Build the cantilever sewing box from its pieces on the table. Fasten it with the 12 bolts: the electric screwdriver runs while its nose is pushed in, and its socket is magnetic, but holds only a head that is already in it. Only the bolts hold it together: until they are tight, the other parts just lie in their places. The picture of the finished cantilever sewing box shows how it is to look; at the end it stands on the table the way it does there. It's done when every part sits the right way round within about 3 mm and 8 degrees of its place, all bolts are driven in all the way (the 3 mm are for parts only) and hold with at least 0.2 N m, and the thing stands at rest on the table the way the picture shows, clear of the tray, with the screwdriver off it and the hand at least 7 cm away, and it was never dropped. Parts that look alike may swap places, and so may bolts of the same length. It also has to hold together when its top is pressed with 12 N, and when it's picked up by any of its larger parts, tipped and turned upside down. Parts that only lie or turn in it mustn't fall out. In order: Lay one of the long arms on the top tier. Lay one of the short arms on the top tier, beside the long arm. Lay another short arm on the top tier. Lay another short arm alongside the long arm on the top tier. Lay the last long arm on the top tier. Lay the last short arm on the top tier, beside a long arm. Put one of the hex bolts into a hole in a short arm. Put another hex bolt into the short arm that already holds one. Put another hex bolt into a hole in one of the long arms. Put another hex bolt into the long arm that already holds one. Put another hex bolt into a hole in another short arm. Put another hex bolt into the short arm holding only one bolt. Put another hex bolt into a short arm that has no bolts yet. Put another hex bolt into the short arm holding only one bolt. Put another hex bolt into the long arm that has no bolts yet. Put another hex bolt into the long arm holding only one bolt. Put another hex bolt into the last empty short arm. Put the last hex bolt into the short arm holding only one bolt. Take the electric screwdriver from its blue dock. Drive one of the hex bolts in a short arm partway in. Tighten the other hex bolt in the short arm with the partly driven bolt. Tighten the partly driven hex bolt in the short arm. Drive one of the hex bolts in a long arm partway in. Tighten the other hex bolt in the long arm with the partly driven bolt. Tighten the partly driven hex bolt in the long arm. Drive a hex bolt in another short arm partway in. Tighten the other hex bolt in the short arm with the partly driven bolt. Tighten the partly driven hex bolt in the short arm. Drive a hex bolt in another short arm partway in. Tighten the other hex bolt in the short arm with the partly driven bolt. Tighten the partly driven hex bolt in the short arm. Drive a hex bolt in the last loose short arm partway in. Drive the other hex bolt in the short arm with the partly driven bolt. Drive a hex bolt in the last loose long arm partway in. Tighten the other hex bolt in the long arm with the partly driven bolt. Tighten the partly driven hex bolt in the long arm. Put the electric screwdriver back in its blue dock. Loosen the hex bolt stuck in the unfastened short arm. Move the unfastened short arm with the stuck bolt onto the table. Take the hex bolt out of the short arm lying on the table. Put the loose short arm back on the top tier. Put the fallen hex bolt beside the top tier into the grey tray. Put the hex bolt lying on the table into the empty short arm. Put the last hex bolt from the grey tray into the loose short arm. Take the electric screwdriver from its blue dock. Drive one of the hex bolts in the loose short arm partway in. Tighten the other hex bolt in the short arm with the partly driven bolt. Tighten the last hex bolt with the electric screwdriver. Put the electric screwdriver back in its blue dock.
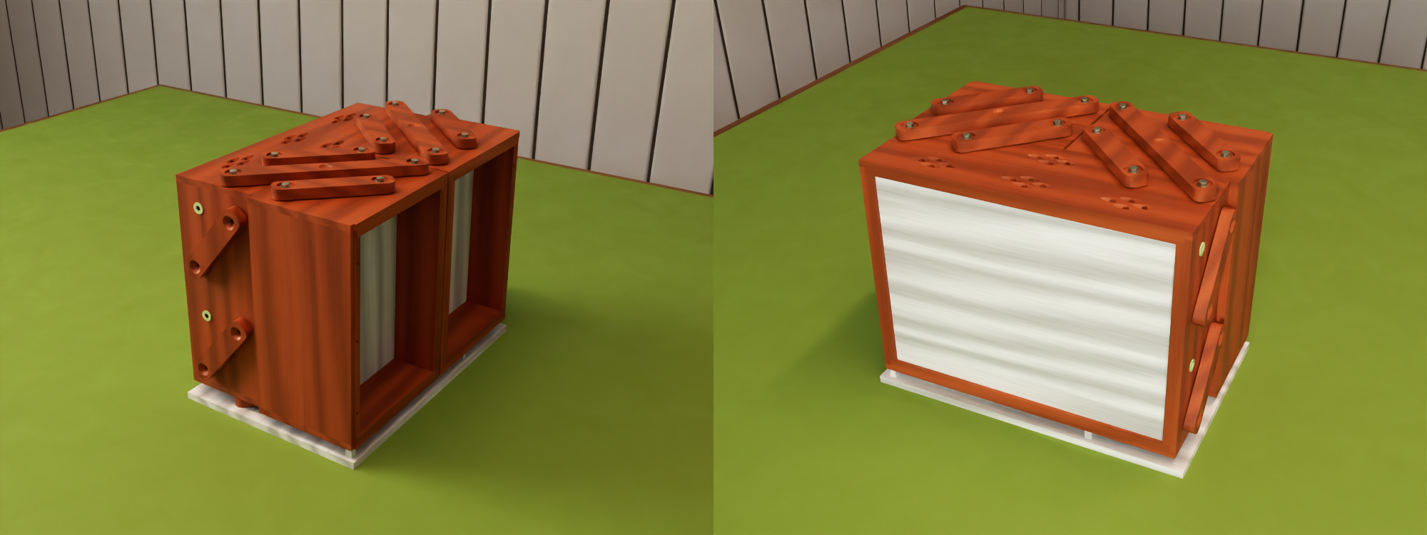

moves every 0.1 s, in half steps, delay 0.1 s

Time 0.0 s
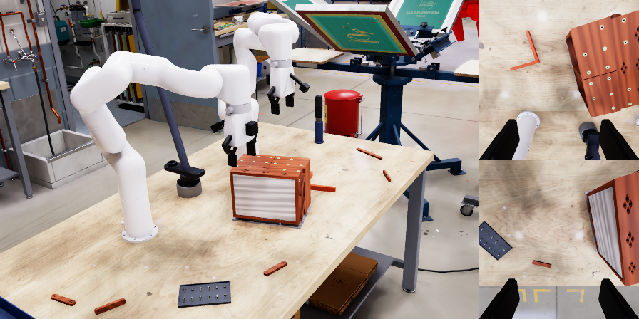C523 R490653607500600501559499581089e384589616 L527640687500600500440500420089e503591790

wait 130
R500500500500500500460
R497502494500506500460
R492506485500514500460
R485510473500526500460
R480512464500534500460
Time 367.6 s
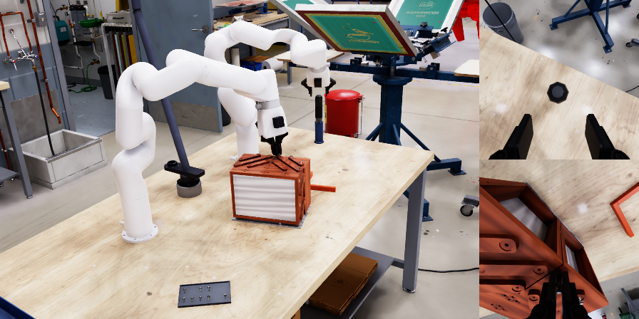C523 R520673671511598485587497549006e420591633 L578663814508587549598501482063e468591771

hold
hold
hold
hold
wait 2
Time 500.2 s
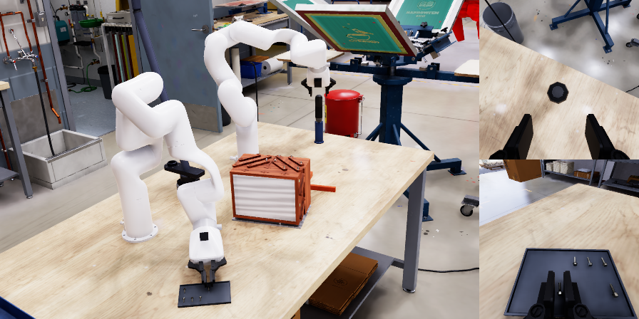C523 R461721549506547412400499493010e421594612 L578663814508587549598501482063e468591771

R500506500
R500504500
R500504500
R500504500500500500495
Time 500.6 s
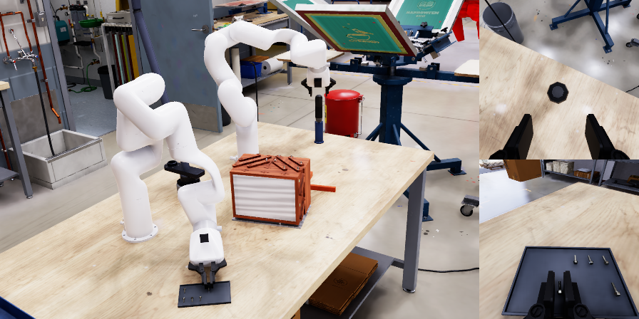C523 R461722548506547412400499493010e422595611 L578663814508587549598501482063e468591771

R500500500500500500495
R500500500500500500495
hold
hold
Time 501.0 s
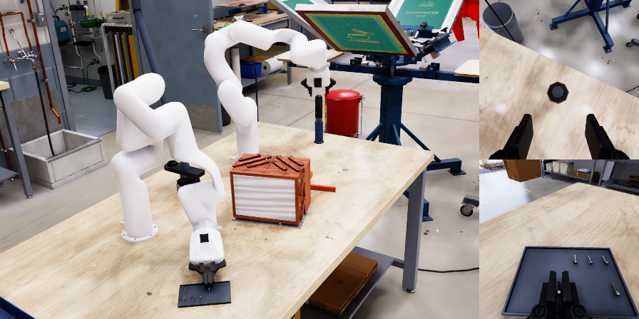C523 R461722549506546412400499493006e423595611 L578663814508587549598501482063e468591771

hold
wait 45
R500496500
R500488500
R500478502
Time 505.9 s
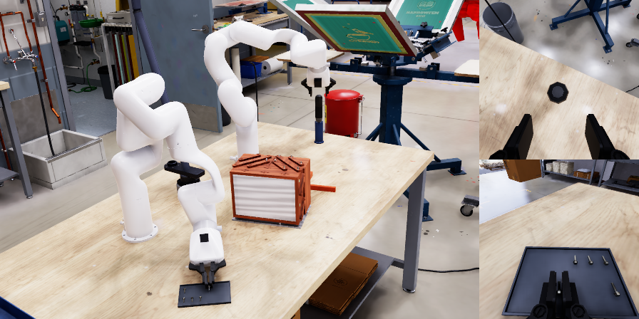C523 R461722548506546412400500493006e422595611 L578663814508587549598501482063e468591771

R503472508502498500500
R508456523508496501500
R516438543512494501500
R524426562516492502500
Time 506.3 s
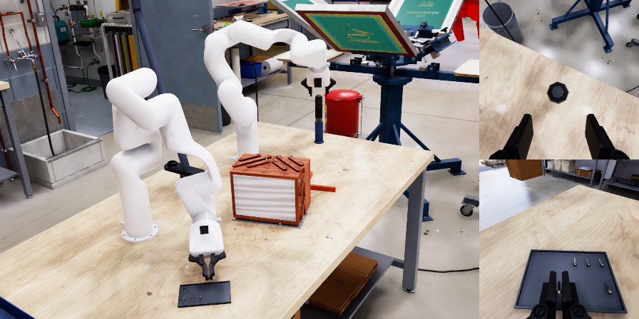C523 R462714552508549413400499491006e416591616 L578663814508587549598501482063e468591771

R525430572520490504500
R529426576520488502500
R530424580522488502500
R528428584522488504500
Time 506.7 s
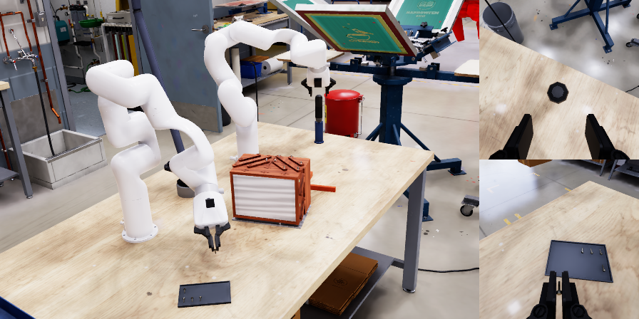C523 R467699566513560421401499484006e397586634 L578663814508587549598501482063e468591771

R528430584523488506500
R528432586523488506500
R530434587523488506500
R530440587525486506500
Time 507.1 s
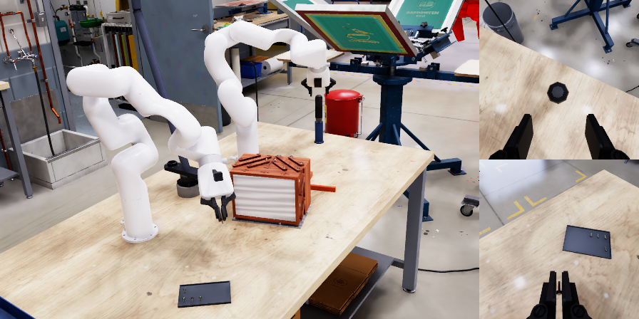C523 R472685583517571432403499475006e376590646 L578663814508587549598501482063e468591771

R533442591525486508500
R533448595527486509500e476502460
R534454599525486510500
R534460599525486512500
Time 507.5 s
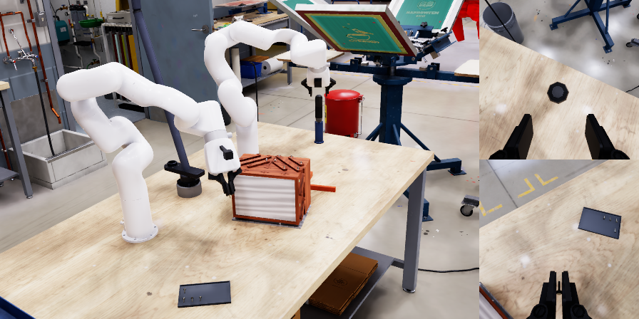C523 R479674602519582447406499465006e366593641 L578663814508587549598501482063e468591771

R534464601525486512500
R536468605527486513500
R536474607527486513500
R534480607525484514500
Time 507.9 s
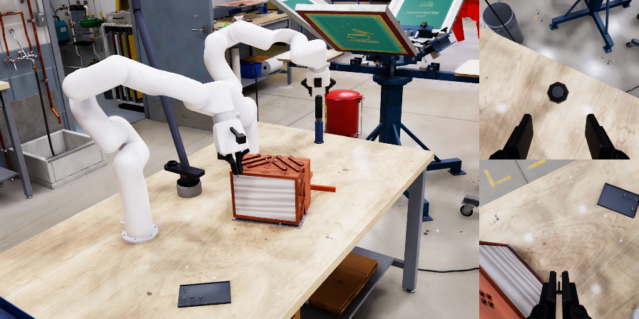C523 R486667623517592464410499456006e370591636 L578663814508587549598501482063e468591771

R534482607525484514500
R534488605524486516500
R531498597522486516500
R523510574517488512500
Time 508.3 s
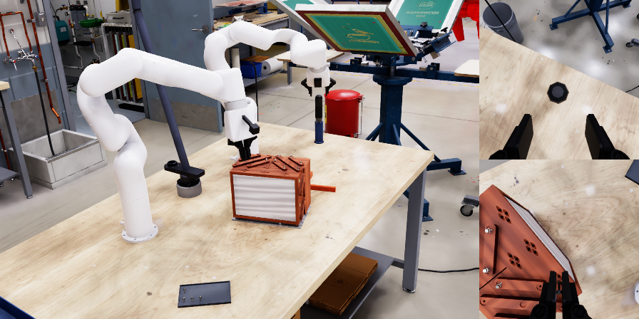C523 R493663644511597480415499447006e381588634 L578662814508587549598501482063e468591771

R512520539511494507500
R505520514
hold
hold
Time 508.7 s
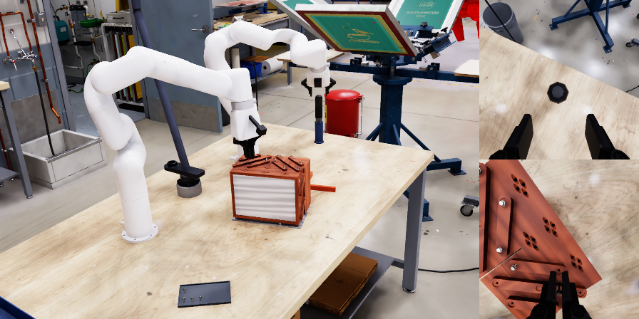C523 R495667651507599487418498443006e388587634 L578663814508587549598501482063e468591771

hold
hold
R500500500
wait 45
R500502498
R502506498
R502510496
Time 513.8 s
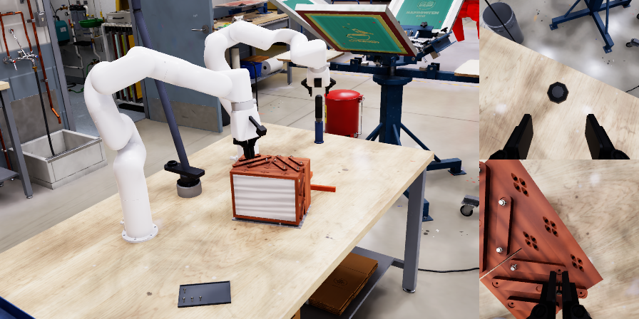C523 R495667651507599487418499443006e388587634 L578663814508587549598501482063e468591771

R502512496
R501510494
R502510496
R504510496
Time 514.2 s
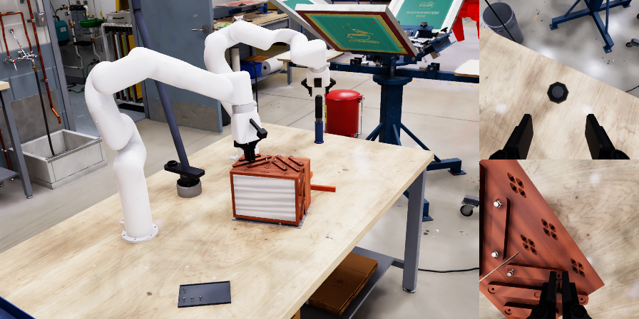C523 R495669650507599487418498443006e389587634 L578663814508587549598501482063e468591771

R502512498
R502510498
R500508500
hold
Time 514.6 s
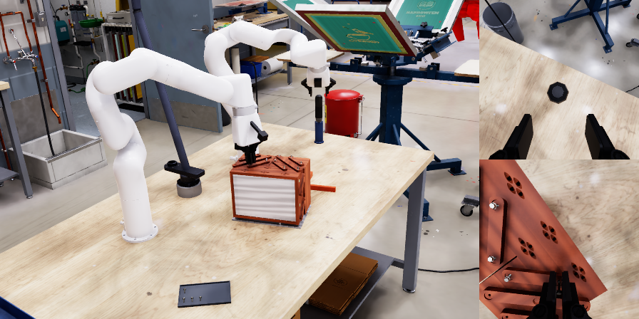C523 R496671650507599487418498443006e390587634 L578663814508587549598501482063e468591771

R498504502
R500502500506500503500
R500504498515500509500
R504502496523500514500
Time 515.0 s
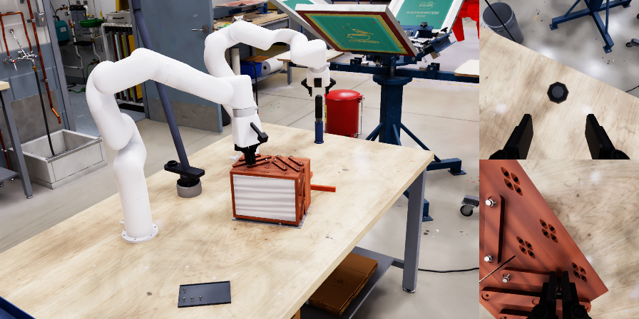C523 R496672650506599490418499443006e390587634 L578663814508587549598501482063e468591771

R502504496528500517500
R504502496528500517500
R504504496526500518500
R504502498521500514500
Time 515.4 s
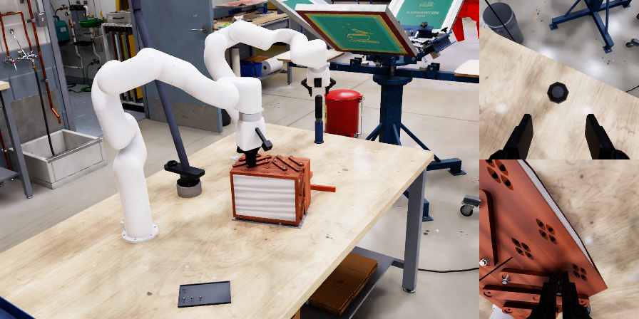C523 R496673649494600508418500443006e395586633 L578663814508587549598501482063e468591771

R502504498
hold
R500502500
R500502500
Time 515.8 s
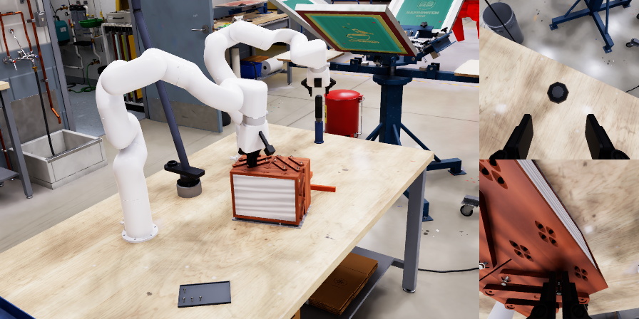C523 R496673649489598515418500443006e400586632 L578663814508587549598501482063e468591771

hold
hold
hold
hold
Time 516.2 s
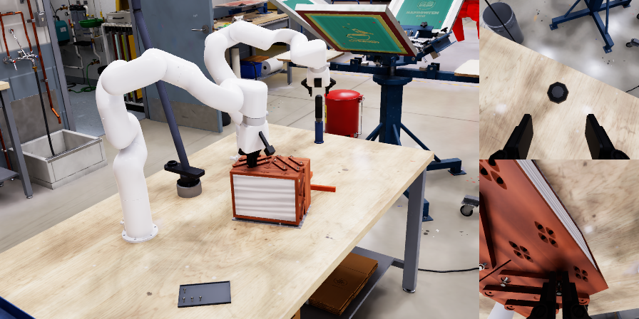C523 R496673649489598515418500443006e400586633 L578663814508587549598501482063e468591771

hold
hold
hold
hold
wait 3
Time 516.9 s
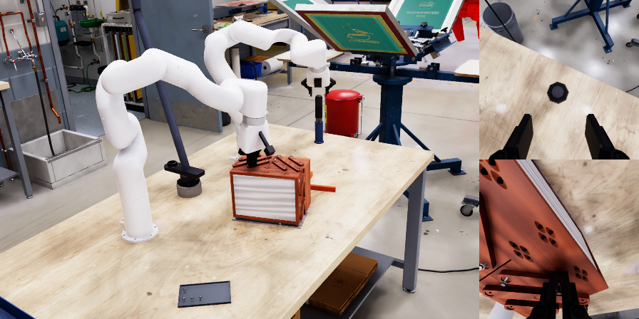C523 R496673649489598515418500443006e400586632 L578663814508587549598501482063e468591771

hold
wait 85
R500500500500500500508
hold
hold
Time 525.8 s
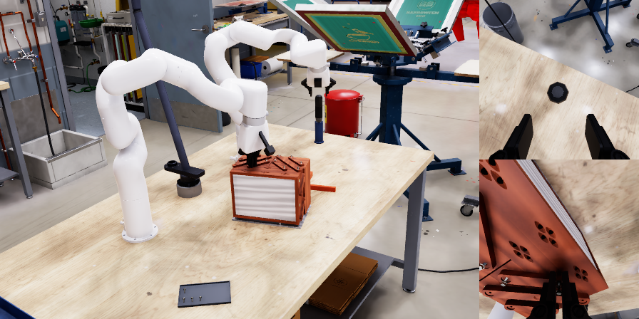C523 R496673649489598515418500443006e400586632 L578663814508587549598501482063e468591771

hold
hold
R498494500e497500508
R498486500
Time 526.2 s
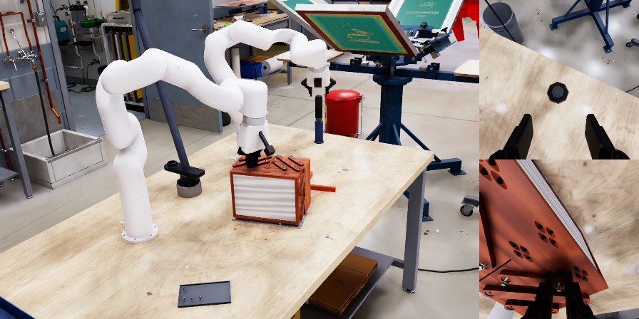C523 R496673649489598515418500443014e400586632 L578663814508587549598501482063e468591771

R500476498
R496474484496502498500
R483480453487508493500
R472490422479514486512
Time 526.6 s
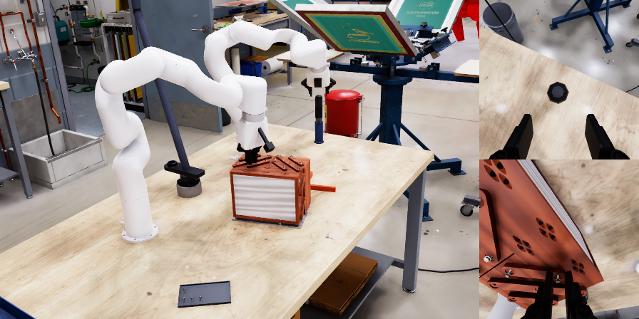C523 R496669648490599514418500443014e398586634 L578663814508587549598501482063e468591771

R467502405474516484500
R464508401470516483500
R462516397468516485500
R462518395468516485500
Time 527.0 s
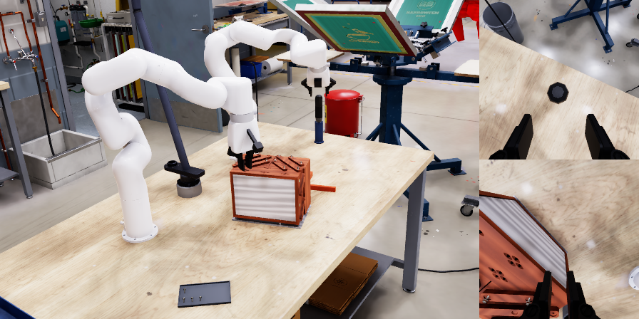C523 R490669631501600498412500452023e385587636 L578663814508587549598501482063e468591771

R462520395469516487500
R462520395466516485500
R462522397467516487500
R462524397467516489500
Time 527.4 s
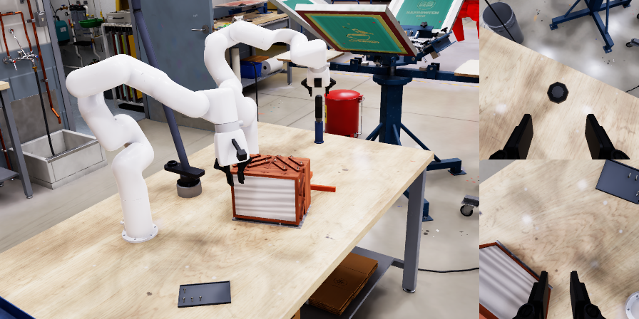C523 R482673609509597476407500463026e374590640 L578663814508587549598501482063e468591771

R464524399467516489500
R462526399467516491500
R460530397465516491500
R461530403465516491500e531498531
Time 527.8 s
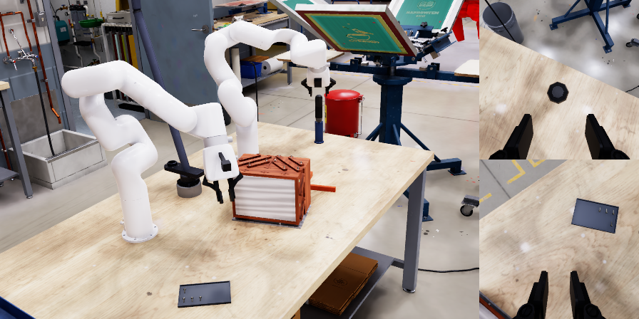C523 R475678588512588454403499474026e372592647 L578663814508587549598501482063e468591771

R459536404465516493500
R461540405467516495500
R461548409469514495500
R464554415470512497500
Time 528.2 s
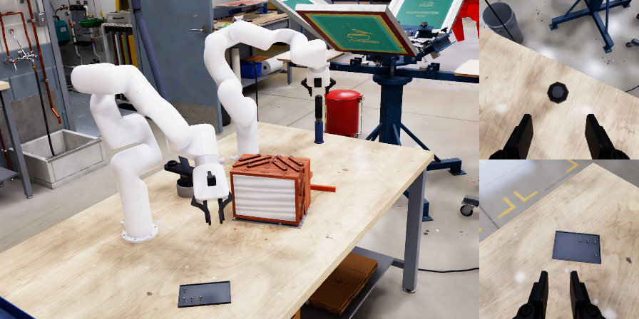C523 R467684568509574434401499486026e382590652 L578662814508587549598501482063e468591771

R466564419472512499500
R470570420474512499500
R473576424474512497500
R480578434476510498500
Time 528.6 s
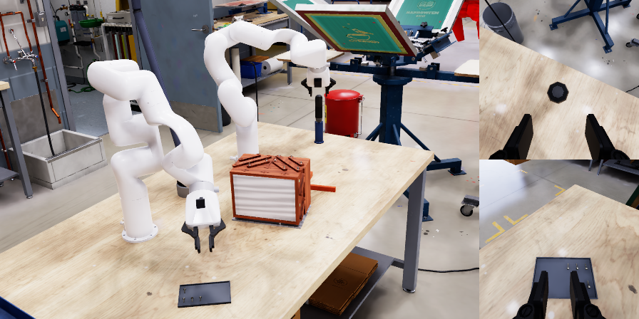C523 R459697551503560420400499495026e399587639 L578663814508586550598501482063e468591771

R485584447480508498500
R488578459484506500500
R492564479490504499500
R499542490494502501500
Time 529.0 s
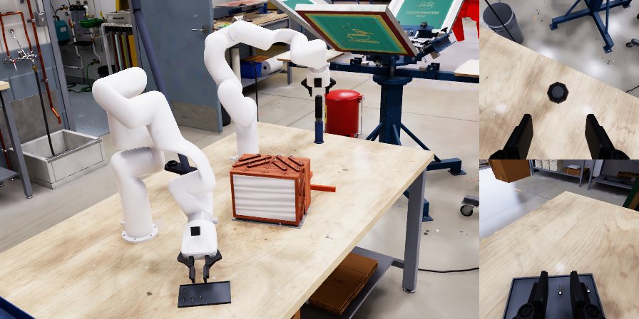C523 R455712539499549413400500501026e410591611 L578663814508586550598501482063e468591771

R502518500
R500508500
hold
hold
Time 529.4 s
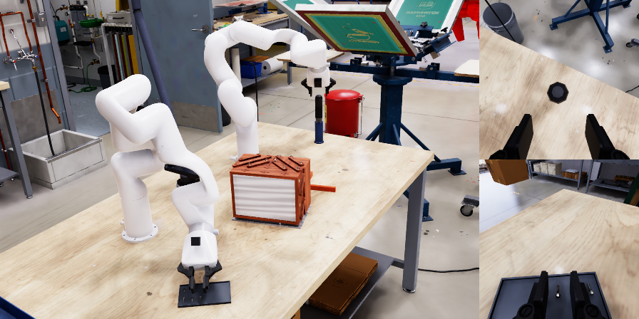C523 R455718538498547412400499502026e413594604 L578663814508587549598501482063e468591771

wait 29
R500502500500500500484
R500504500
R502508500
R502510500
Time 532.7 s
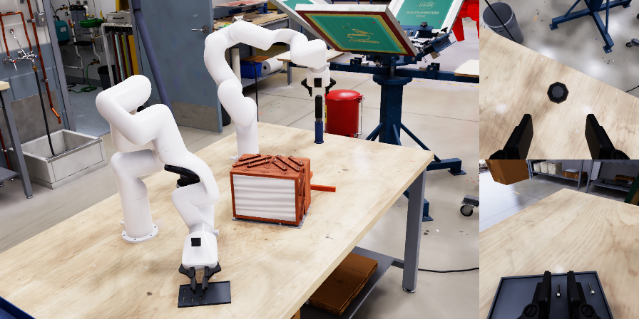C523 R455718538498547412400499502014e413594603 L578663814508587549598501482063e468591771

R500512500
R500512500
R500510502
R500508500
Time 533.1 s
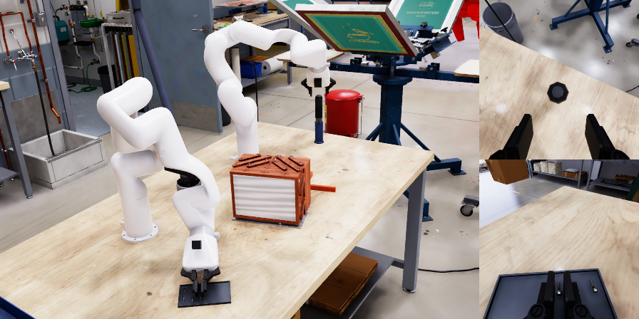C523 R455721538498547412400499502010e414596601 L578663814508587549598501482063e468591771

R500508500
R500508500
hold
R500500500
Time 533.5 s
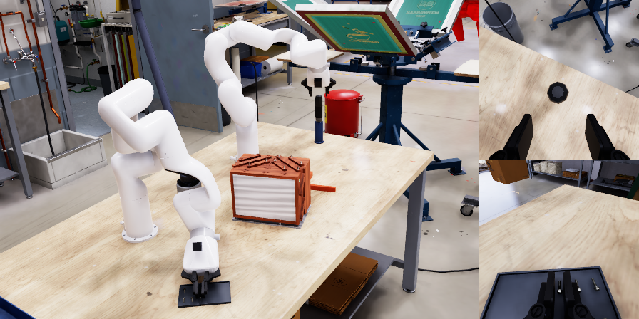C523 R456722538498547412400499502010e415597599 L578663814508587549598501482063e468591771

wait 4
R500500500500500500495
R500500500500500500495
R500500500500500500495
R500500500500500500491
hold
hold
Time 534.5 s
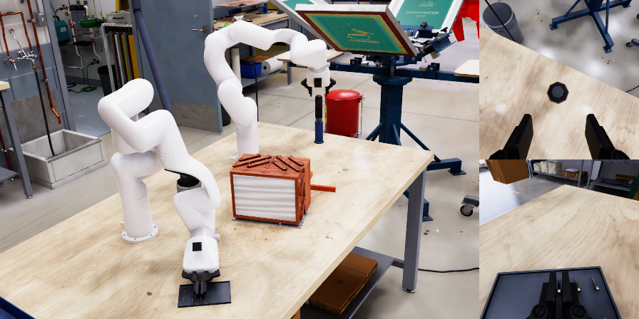C523 R456722538498547412400499502006e415597599 L578663814508587549598501482063e468591771

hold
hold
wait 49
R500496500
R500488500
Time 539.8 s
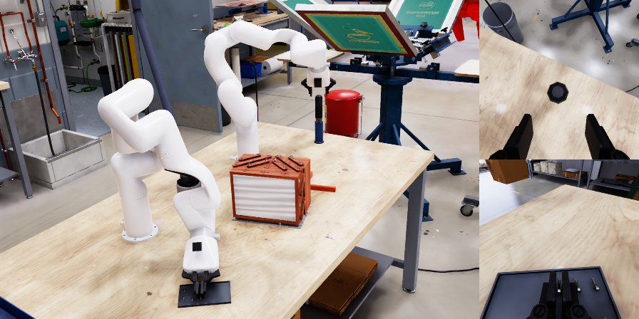C523 R456722538498547412400499502006e415597599 L578663814508587549598501482063e468591771

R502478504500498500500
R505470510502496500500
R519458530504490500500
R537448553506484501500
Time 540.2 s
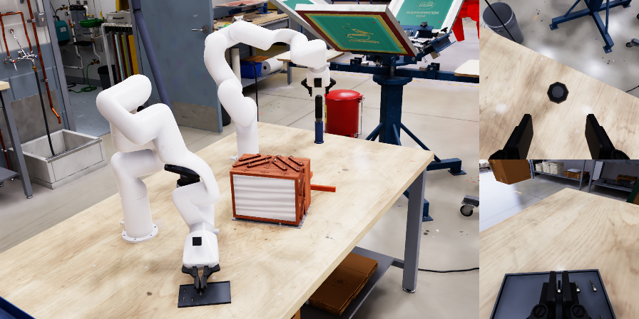C523 R456717539500547412400499500006e413594604 L578663814508587549598501482063e468591771

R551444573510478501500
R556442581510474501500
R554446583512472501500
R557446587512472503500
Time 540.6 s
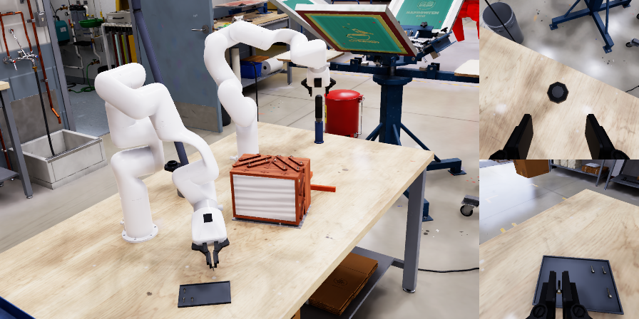C523 R466706554513552416401499484007e407588623 L578663814508587549598501482063e468591771

R556446585510472503500
R557448587510472503500
R557448587510472503500
R559446589511470505500
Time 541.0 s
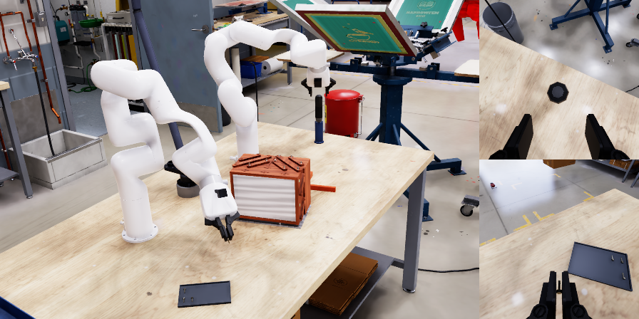C523 R477695572528558424406499465006e397587644 L578663814508587549598501482063e468591771

R559448587511470505500
R559448587511470505500
R557448587511470505500
R557446591511470505500
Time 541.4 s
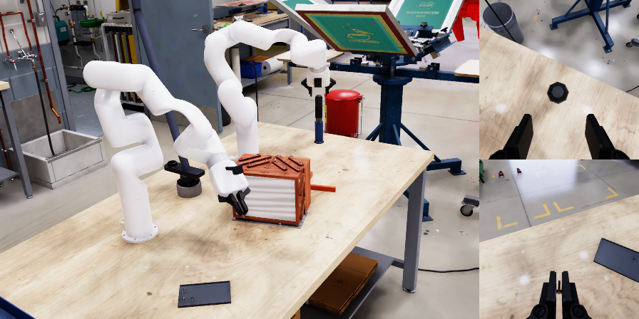C523 R489685590540565435415498447006e387590654 L578663814508587549598501482063e468591771

R553450587511470507500
R555450591511466509500
R553454589511464511500
R551456590511462511500
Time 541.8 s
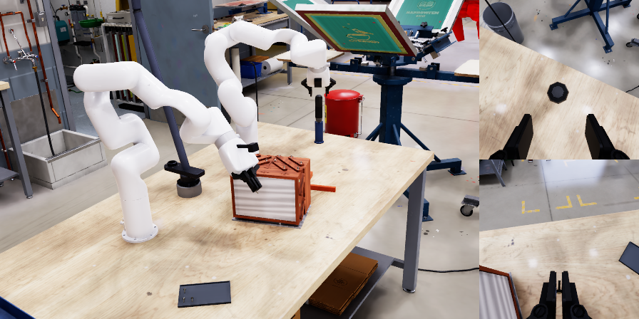C523 R500674608549571450430498429006e378590649 L578663814508587549598501482063e468591771

R547458588509462511500
R540462583509462511500
R534466577507460513500
R531468573507460513500
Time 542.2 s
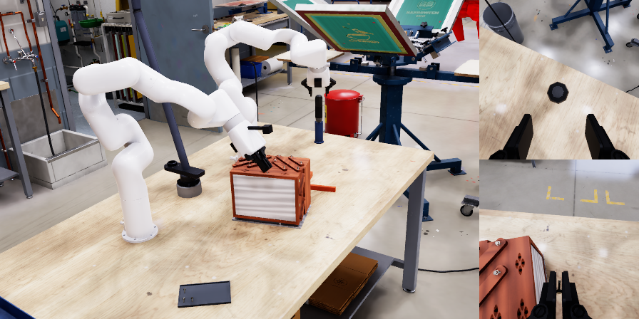C523 R509666626554578468451499413006e378589640 L578663814508587549598501482063e468591771

R527476568505462514500
R524480562505462514500
R520482558505460514500
R515484555503460514500
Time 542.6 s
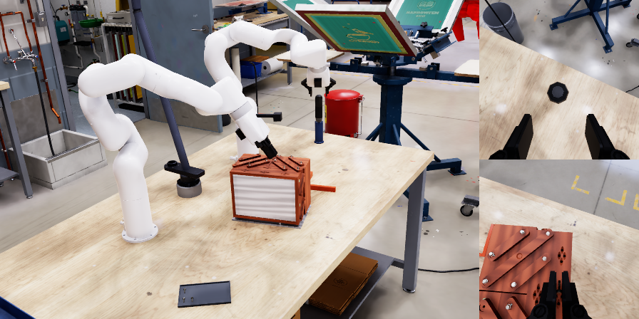C523 R514661639552584486477498403006e382588633 L578663814508587549598501482063e468591771

R509488549501462514500
R507492548502462516500
R502496542500462516500
R500500538499462514500
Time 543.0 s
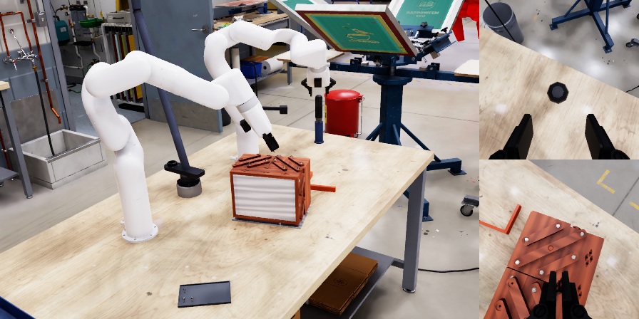C523 R516659649545589501504499400006e387587630 L578663814508587549598501482063e468591771

R495500535497462514500
R493502533497462514500
R493502531495462515500
R493506531495462515500
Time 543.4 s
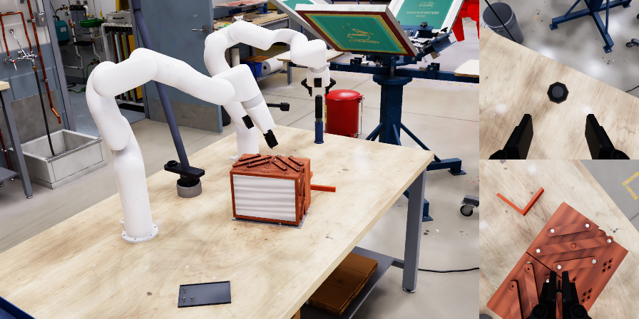C523 R516659657534593510531498405006e391586630 L578662814508587549598501482063e468591771

R493506531493462515500
R491508529493462513500
R491508531493462513500
R493510529491462511500
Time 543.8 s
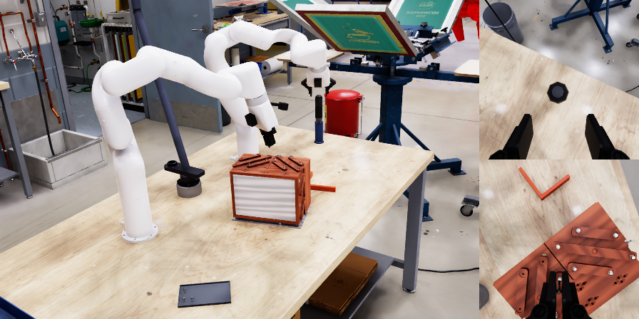C523 R514661663522597513556498417006e397586631 L578662814508587549598501482063e468591771

R493512531491464511500
R493516527491466511500
R494520521493474509500
R497524510496484504500
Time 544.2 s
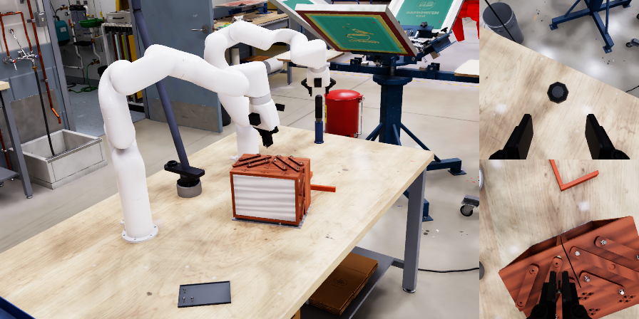C523 R513663669512599511575498434006e403587633 L578663814508587549598501482063e468591771

R500518504
R500510500
hold
R500500500
